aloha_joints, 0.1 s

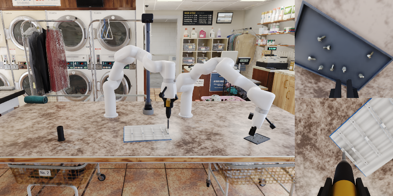R joints 74 28 -30 83 15 72 77, 436 136 226, 0 0 -100, -57 -82 0, 36. L joints -18 44 -30 88 26 67 5, 498 692 51, -11 -18 -98, 88 -48 -1, 8. Camera 1715 -6 627, -96 0 -27, 0 100 0
[-0.319, 0.766, -0.522, 1.536, 0.453, 1.171, 0.091, 0.09, 1.293, 0.492, -0.529, 1.454, 0.256, 1.261, 1.350, 0.40]

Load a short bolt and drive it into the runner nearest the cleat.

[-0.319, 0.765, -0.522, 1.536, 0.453, 1.171, 0.091, 0.10, 1.290, 0.495, -0.528, 1.459, 0.257, 1.254, 1.347, 0.00]
